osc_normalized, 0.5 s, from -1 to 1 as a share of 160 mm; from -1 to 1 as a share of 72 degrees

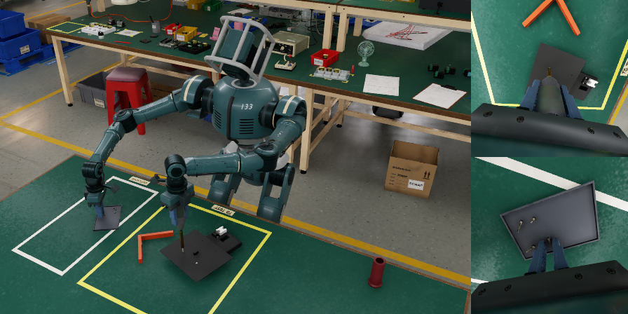R 534 -381 16, 0 1 -100, 87 50 1, 13. L 578 49 194, 0 -1 -100, -98 17 0, 37. Base. Camera 1550 816 1202, -74 -42 -53, -49 87 -1

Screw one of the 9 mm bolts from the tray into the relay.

[0.015, 0.001, -0.008, 0.000, 0.001, 0.079, 0.99, 0.000, 0.000, 0.000, 0.000, 0.000, 0.000, 1.00, 0.000, 0.000, 0.000]
